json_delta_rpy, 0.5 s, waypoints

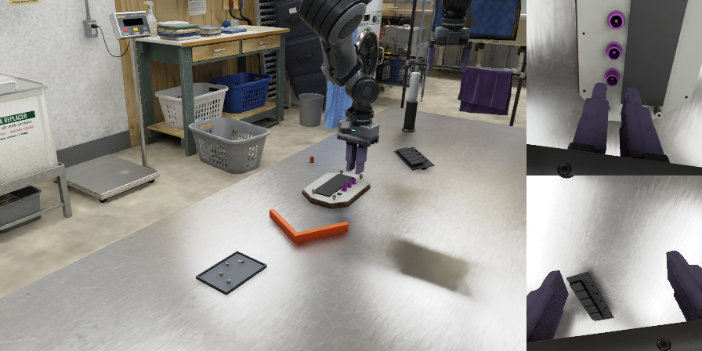R 356 -268 252, 0 0 -100, -72 -69 0, 94. L 263 240 57, 0 0 -100, 98 19 0, 17. Base. Camera -501 1130 513, 73 -56 -39, -61 -80 0

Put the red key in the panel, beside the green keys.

{"right": {"position": {"x": 0.5, "y": -0.1, "z": 0.1}}, "left": {"position": {"x": 50.7, "y": -9.8, "z": 34.0}, "rotation": {"roll": -0.1, "pitch": -0.1, "yaw": -40.3}, "grip": 0.34}}
